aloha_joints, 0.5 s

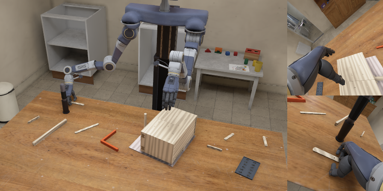R joints 82 34 -12 40 48 -79 -76, 300 -576 -4, 1 28 -96, 100 -3 0, 21, tips 17 22 106, 17 72 107, 6 44 74, -10 40 66, -21 39 60. L joints -4 51 -3 89 -2 -103 5, 591 156 344, 0 0 -100, -100 0 0, 96, tips 15 12 123, 21 -106 124, 4 -106 125, -13 -107 122, -28 -104 102. Torso joints 653. Base. Camera 1923 396 1230, -81 -23 -53, -28 96 2
[-0.066, 0.887, -0.044, 1.560, -0.030, -1.804, 0.088, 1.00, 0.015, 0.012, 0.123, 0.021, -0.106, 0.124, 0.004, -0.106, 0.125, -0.013, -0.107, 0.122, -0.028, -0.104, 0.102, 1.428, 0.597, -0.209, 0.705, 0.830, -1.386, -1.335, 0.21, 0.017, 0.022, 0.106, 0.017, 0.072, 0.107, 0.006, 0.044, 0.074, -0.010, 0.040, 0.066, -0.021, 0.039, 0.060, 0.653, 0.000, 0.000, 0.000]

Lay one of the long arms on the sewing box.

[-0.066, 0.887, -0.044, 1.561, -0.030, -1.805, 0.088, 1.00, 0.015, 0.012, 0.123, 0.021, -0.106, 0.124, 0.004, -0.106, 0.125, -0.013, -0.107, 0.122, -0.028, -0.104, 0.102, 1.428, 0.598, -0.209, 0.701, 0.832, -1.385, -1.338, 0.14, 0.018, 0.026, 0.106, 0.017, 0.066, 0.107, 0.006, 0.044, 0.074, -0.010, 0.040, 0.066, -0.021, 0.039, 0.059, 0.653, 0.000, 0.000, 0.000]
